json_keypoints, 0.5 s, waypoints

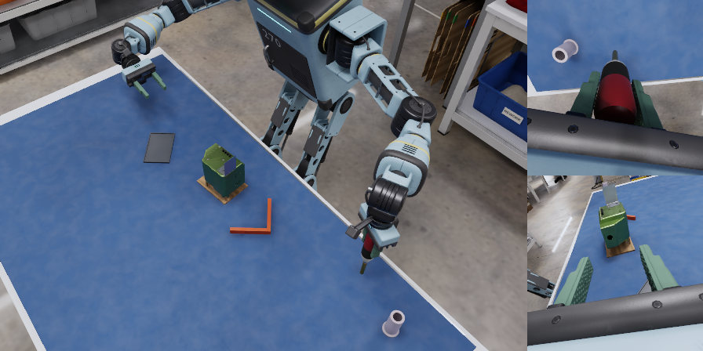R 508 -204 217, -4 97 -23, 100 4 0, 60. L 411 714 280, 1 1 -100, -34 -94 -1, 37. Base. Camera 1013 1018 1329, -40 -48 -78, -78 63 1
{"right": {"points": [512.9, -321.3, 244.4, 468.3, -206.1, 217.3, 548.1, -202.9, 217.0]}, "left": {"points": [410.0, 713.4, 399.6, 401.0, 687.4, 279.3, 420.6, 741.4, 279.9]}, "base": [0.0, 0.0, 0.000]}

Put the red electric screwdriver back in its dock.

{"right": {"points": [512.6, -319.0, 245.5, 468.1, -203.8, 218.4, 547.9, -200.9, 217.1]}, "left": {"points": [408.7, 716.2, 399.6, 402.1, 694.1, 279.5, 418.3, 738.8, 279.7]}, "base": [0.0, 59.2, 0.001]}
